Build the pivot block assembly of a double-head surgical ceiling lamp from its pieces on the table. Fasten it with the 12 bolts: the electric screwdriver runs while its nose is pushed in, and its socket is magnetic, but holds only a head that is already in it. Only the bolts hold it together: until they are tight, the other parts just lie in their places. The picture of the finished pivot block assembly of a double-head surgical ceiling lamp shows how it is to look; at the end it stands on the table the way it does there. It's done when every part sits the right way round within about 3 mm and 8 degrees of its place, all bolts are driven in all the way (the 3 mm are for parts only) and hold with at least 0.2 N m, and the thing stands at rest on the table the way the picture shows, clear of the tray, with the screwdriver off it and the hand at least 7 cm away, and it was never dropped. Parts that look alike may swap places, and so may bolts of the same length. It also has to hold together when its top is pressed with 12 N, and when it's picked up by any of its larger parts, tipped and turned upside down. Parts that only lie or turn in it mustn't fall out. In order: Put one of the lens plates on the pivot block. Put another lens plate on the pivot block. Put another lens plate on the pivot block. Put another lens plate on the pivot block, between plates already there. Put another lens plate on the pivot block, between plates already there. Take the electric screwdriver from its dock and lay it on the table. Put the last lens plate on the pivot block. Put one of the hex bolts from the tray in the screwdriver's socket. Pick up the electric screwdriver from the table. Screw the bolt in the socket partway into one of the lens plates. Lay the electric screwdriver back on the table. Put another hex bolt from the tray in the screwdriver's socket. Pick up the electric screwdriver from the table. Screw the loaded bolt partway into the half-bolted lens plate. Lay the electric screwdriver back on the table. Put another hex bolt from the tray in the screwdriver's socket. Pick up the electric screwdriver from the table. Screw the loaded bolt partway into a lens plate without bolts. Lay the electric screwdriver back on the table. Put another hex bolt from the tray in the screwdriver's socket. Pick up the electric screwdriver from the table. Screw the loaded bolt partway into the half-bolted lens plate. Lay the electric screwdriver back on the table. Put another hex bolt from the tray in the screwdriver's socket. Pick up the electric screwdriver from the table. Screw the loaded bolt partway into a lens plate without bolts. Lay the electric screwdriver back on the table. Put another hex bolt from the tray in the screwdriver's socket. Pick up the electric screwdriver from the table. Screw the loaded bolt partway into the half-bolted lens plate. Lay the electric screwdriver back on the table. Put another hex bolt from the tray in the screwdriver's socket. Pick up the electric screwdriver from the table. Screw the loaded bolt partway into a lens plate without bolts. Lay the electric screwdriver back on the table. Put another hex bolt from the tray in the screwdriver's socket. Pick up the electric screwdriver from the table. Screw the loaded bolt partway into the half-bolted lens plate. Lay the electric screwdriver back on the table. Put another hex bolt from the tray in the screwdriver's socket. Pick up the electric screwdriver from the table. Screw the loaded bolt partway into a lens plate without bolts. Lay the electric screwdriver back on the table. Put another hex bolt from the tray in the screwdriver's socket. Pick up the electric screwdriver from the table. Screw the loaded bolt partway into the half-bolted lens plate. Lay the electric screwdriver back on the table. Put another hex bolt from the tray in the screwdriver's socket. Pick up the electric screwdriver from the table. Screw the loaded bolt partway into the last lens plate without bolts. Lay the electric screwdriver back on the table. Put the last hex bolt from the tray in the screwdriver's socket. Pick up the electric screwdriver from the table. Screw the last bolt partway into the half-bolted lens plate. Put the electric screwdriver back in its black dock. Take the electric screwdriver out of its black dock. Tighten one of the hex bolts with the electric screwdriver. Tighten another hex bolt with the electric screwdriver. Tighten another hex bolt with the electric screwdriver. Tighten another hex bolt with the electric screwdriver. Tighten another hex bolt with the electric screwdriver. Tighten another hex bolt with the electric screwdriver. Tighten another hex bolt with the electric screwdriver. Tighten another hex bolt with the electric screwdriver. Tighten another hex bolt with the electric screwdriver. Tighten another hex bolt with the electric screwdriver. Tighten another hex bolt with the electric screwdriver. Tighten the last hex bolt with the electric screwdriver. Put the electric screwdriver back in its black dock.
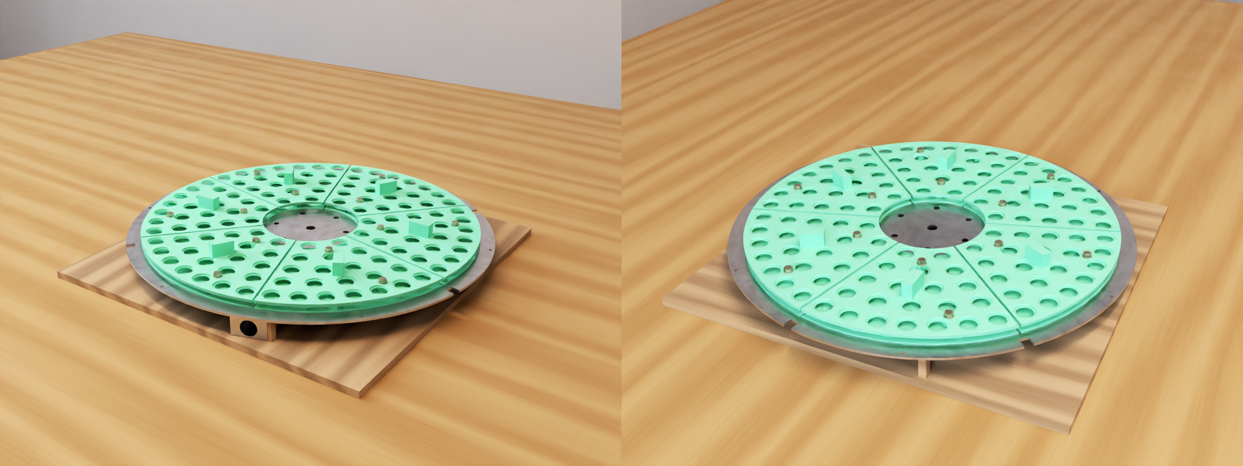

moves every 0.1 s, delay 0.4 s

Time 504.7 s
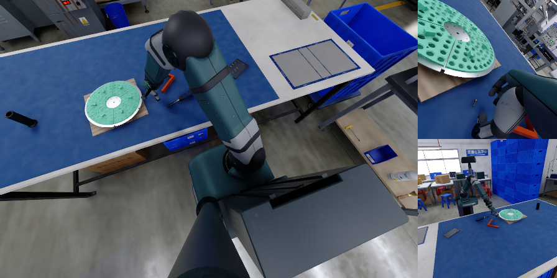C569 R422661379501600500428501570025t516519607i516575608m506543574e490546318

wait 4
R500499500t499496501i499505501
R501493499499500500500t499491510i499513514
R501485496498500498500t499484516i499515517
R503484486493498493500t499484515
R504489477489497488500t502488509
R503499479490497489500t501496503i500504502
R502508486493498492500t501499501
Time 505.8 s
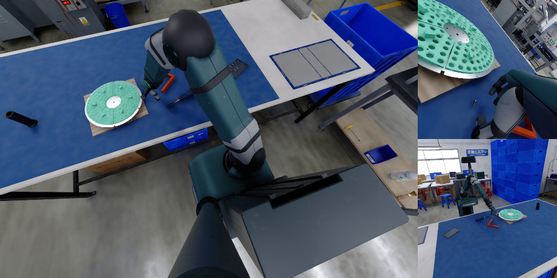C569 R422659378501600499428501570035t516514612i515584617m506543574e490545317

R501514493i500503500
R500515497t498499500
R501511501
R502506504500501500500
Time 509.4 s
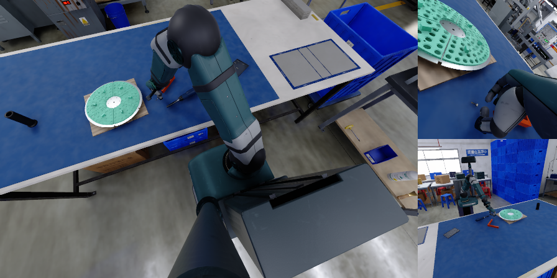C569 R427660379499600501431498572003t517531606i519556606m506543573e493543317

R494508499500499500500m500500502
R492513498500498500500m500500502
R493516497
R495515497
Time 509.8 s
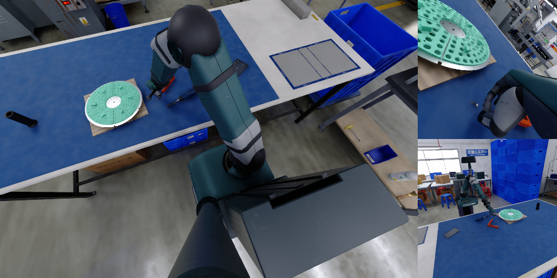C569 R427660379499600501431498572000t518538604i519553605m506543572e493543317

R497512498
R499509500
R500507500
R501504500
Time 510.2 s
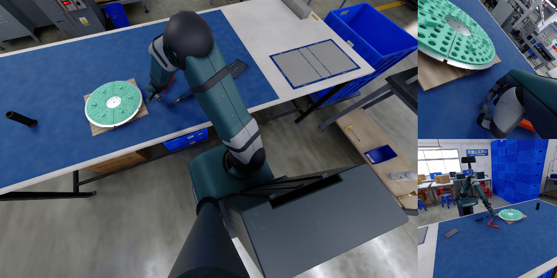C569 R425666378499600501429498571002t517535606i518560608m507543574e490546319

R501502500
hold
hold
Ri500500501
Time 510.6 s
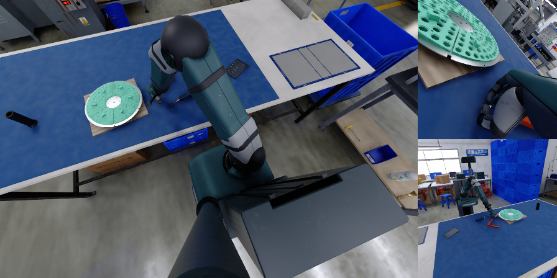C569 R424669378498600501429498571002t517534606i518560607m507543574e488549320

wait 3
Rt500501500i500499500
Rt500503499i500497499m500500498
Rt501504498i501496498m500500497
Rm500500497
Rm500500497
Rt500502500i500499500m500500497
Rm500500497
Ri500499500m500500497
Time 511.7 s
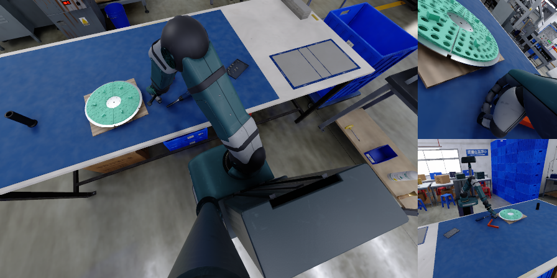C569 R424669378498600501429498571000t518537605i519557606m507543572e488549320

Rt500501500m500500497
Rt500501500i500498501m500500497
Rm500500497
Rt500502500
Ri500498500m500501498
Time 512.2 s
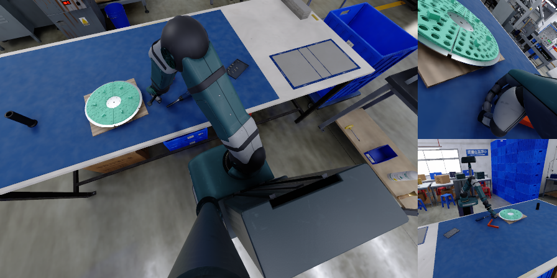C569 R424669378498600501429498571000t518539605i519555606m507543568e488549321

hold
Rt500502499
Ri500498499m500501499
hold
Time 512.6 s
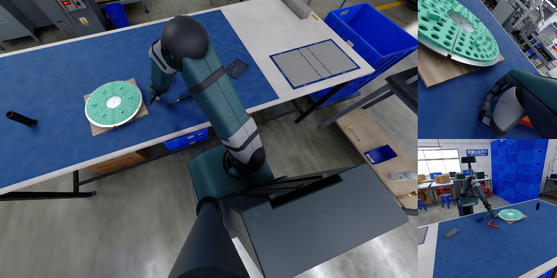C569 R424669378498600501429498571000t518540605i519554606m507543565e488549321

hold
hold
hold
R501498499
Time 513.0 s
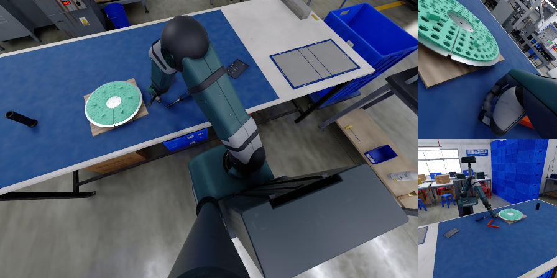C569 R424669378498600501429498571000t518540605i519554607m507544563e488549321

R501495499
R500493500
R500493500
hold
hold
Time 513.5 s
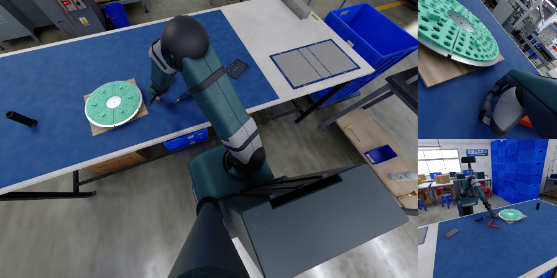C569 R424669378499600501429498571000t518540605i519554607m507545563e488549320

R500500500
hold
hold
hold
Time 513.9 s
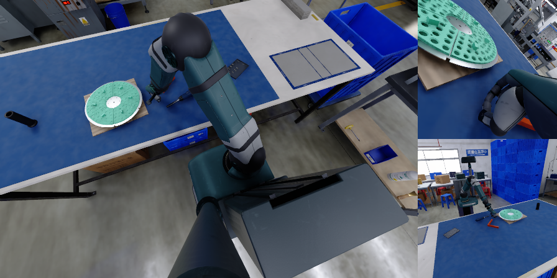C569 R424667378498600501429498571000t518540605i519554607m507545563e489547319

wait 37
R502497498500501501500
R506492495500503504500
R512490490500507507500
R517492484499510511500
R516497484499510511500
R512503489499507508500
R506505495499504504500
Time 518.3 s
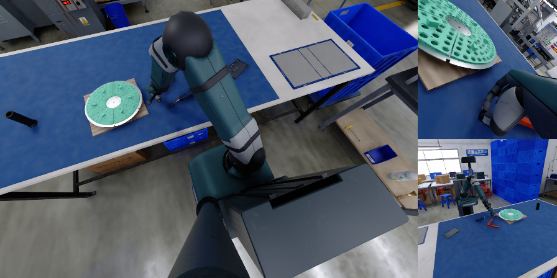C569 R425665377496600501431496572000t518540605i519554607m507545563e490546318

hold
R501501500
hold
hold
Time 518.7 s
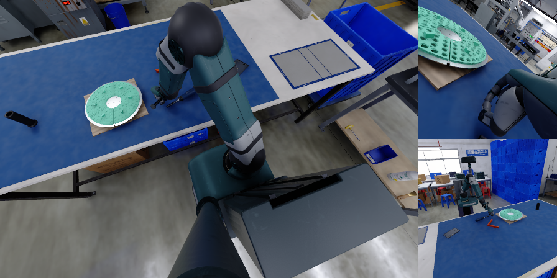C569 R431664371482598502441488580000t518540605i519554607m507545563e494542315

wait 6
R501500498499500499500t500504498i501496498
R502501496496500497500t500505498i501495498
R503502494494501495500
R504502494493501494500
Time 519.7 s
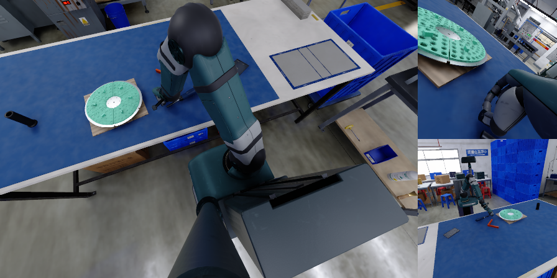C569 R431664371481598502443488581000t518540605i519554607m507545563e494542315

R505502493493501494500t501506497i501494497
R505501492493501494500
R505502492492501494500
R505502492492501493500
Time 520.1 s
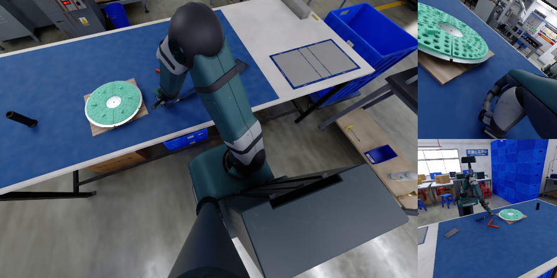C569 R433665369486599496443496582000t518541605i519553607m507545563e494542315

R505503493492501493500
R504503493493501493500
R504503494494501494500
R505502497495501496500
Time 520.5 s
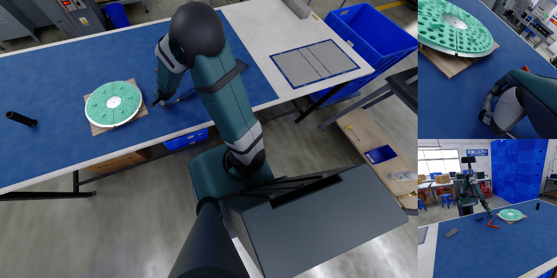C569 R435666365495599485444509583000t518540606i519553607m507545563e494541314

R505502499
R503501501499501499500
R502501501
R502501501
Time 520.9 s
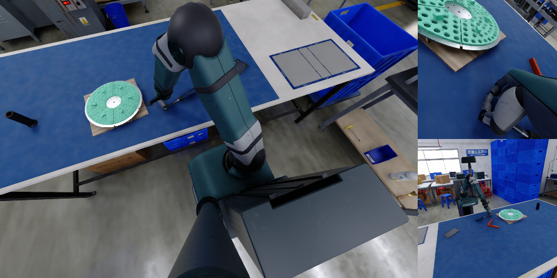C569 R437667362503597475447522582000t518540606i519553607m507545563e494541314

R502501501
hold
R501500501502499502500
R501500500507499506500
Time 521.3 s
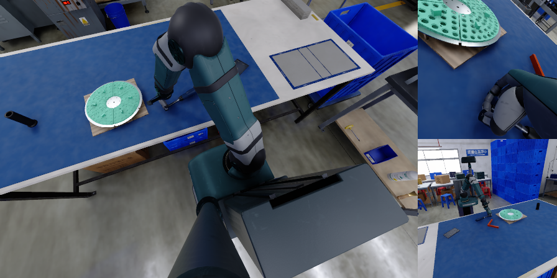C569 R438668362504596474448525582000t518540606i519553607m507545563e494542315

R501500500510498509500
R501500499512498510500t500506497
R502500499513498511500
R502500499514497511500
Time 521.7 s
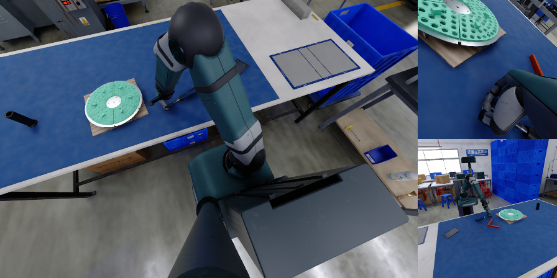C569 R439668363502597476447522582000t518540606i519553607m507545563e494542315

R501500500514497511500
R501500500513498510500
R501500499510499508500
R501500499507499506500
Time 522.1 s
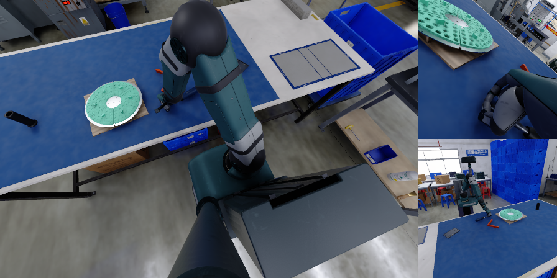C569 R439668363486599496442495582000t518541606i519553607m507545563e495540314

R501500500
R501500500500500500500
R501500501498500499500
R500500501497501498500
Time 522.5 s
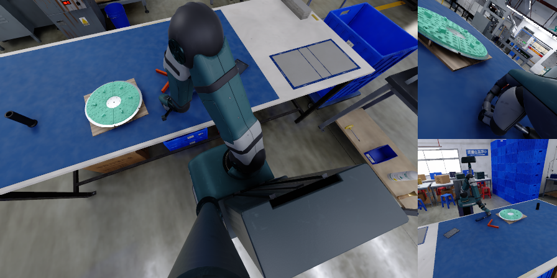C569 R439668364476597510442478578000t518541606i519553607m507545563e494542315

R500500500
R499500499499500499500
R498500498
R497500498500499500500
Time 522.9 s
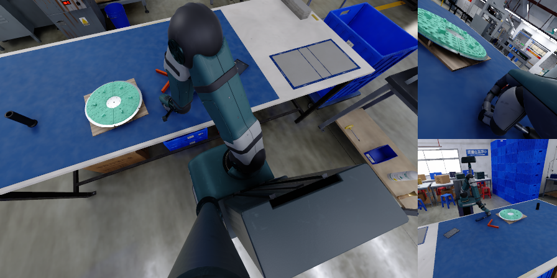C569 R439668364476596510442477578000t518541606i519553607m507545563e494542315

R496499498
R497500498
R498500498500500501500
hold
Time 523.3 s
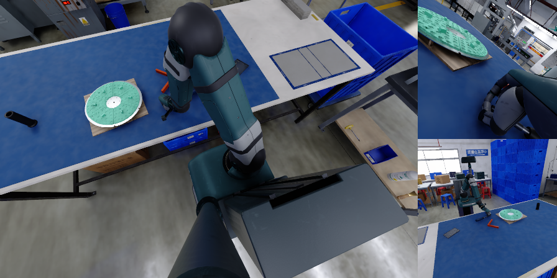C569 R438668363477597508442479579000t518541606i519553607m507545563e494542315

hold
hold
hold
hold
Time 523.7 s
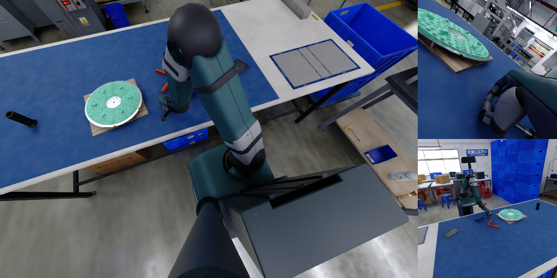C569 R437668363476597508442479578000t518541606i519553607m507545563e493542315

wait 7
R501500499
R505500497
R509500495
R508500497500501499500
R504500502
R501500504
R499500504
R497499502
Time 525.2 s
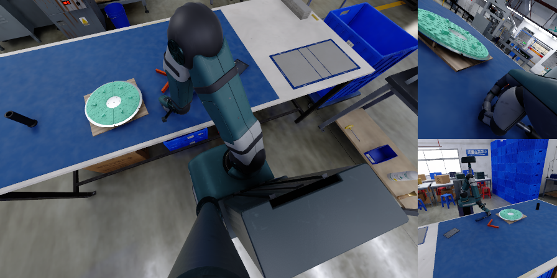C569 R439668361476597508442479579000t518541606i519553607m507545563e494541314

R496499500
R495499501
R494499504500500500500
R496499504
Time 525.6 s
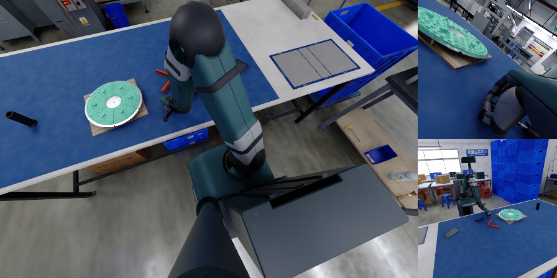C569 R440668362477597508442479579000t518541606i519553607m507545563e494541315

hold
R500500500
hold
hold
